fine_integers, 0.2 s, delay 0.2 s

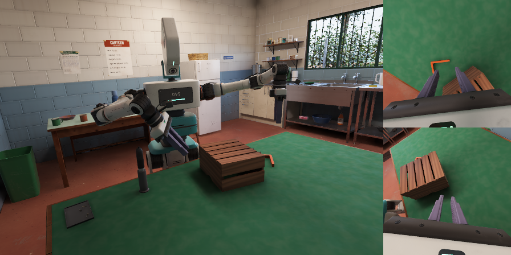R 565 -89 233, -2 61 -80, 86 -39 -32, 24. L 459 460 268, 0 0 -100, 87 -50 0, 53. Base. Camera 1371 -314 555, -92 30 -26, 32 95 -5
56535,-8856,23282,-21985,-12706,-4100,2404,45938,46006,26838,27215,15676,3,5264,0,0,0

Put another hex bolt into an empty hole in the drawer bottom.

56272,-18737,21911,-23631,-12117,-2875,2504,45936,46019,26861,27222,15679,7,5264,0,0,0
